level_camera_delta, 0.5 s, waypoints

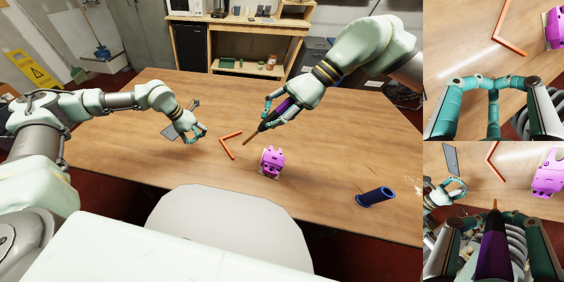R 177 296 319, -52 85 -3, 56 31 -77, 26, tips 0 -20 146, 20 12 146, -17 11 146. L -53 461 393, 46 88 5, 88 -45 -17, 0, tips 0 9 131, 7 -4 131, -7 -4 130. Base. Camera 559, 0 78 63, 100 0 0

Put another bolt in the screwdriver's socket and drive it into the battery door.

R492513500500500500485t502522488i463480471m531487479 L595486441543555469501t500498500i497501499m502501499 B500500500
